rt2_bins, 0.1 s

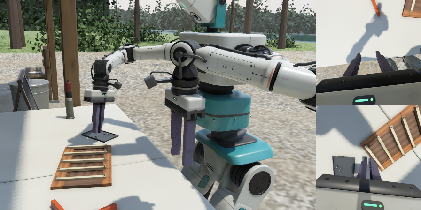R 462 -204 837, 13 12 -98, 83 52 18, 10. L 340 330 938, 0 0 -100, 0 -100 0, 56. Base. Camera 656 947 1257, -36 -90 -26, -93 37 2

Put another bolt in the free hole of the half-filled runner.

0 132 115 126 145 144 123 215 128 128 128 128 128 128 144 128 128 128
